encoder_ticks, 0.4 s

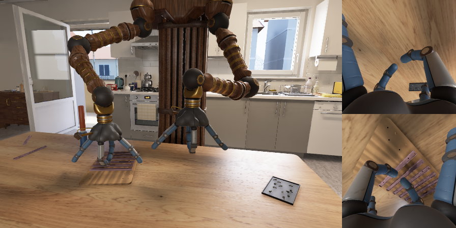R joints 35 71 -120 81 74 -59 -137, 675 -187 39, -1 0 -100, -98 -21 0, 17, tips 0 -18 163, 140 0 163, 0 19 163, -138 0 164. L joints 47 35 -81 97 36 -101 55, 628 160 110, 0 -1 -100, -97 -26 0, 19, tips 0 19 163, 146 0 157, 0 -19 163, -140 0 163. Torso joints 492. Base. Camera 1362 241 408, -96 -21 -20, -22 98 1
2447,2860,684,2968,2889,1378,492,17,0,-18,163,140,0,163,0,19,163,-138,0,164,2580,2452,1126,3152,2454,904,2675,19,0,19,163,146,0,157,0,-19,163,-140,0,163,492,0,0,2048

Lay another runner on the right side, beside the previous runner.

2555,2873,661,3015,2873,1388,626,18,0,-19,163,145,0,158,1,19,163,-145,0,157,2581,2451,1125,3150,2453,906,2674,19,0,18,163,146,0,157,0,-19,163,-146,0,157,494,0,0,2048
